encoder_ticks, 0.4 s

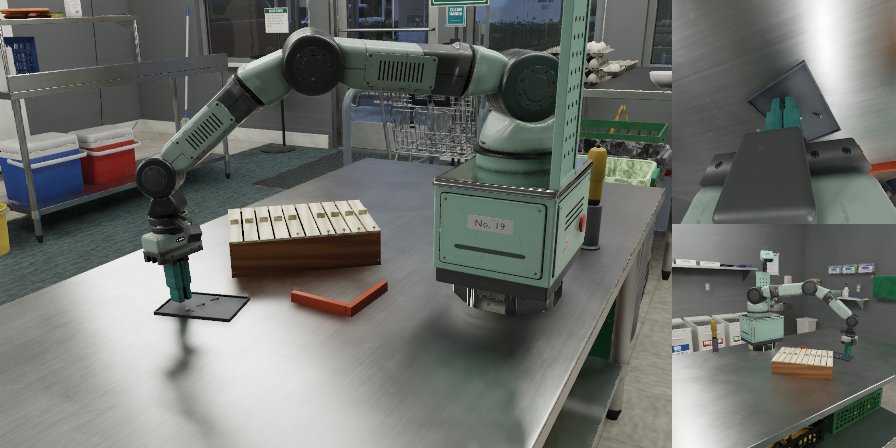R joints -38 76 -7 55 11 52 36, 501 338 26, -7 0 -100, -12 -99 1, 6. Camera -332 1118 513, 51 -80 -31, -85 -53 -3
1612,2913,1973,2675,2178,2645,2461,6

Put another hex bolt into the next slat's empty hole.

1632,2913,2032,2673,2075,2651,2150,0
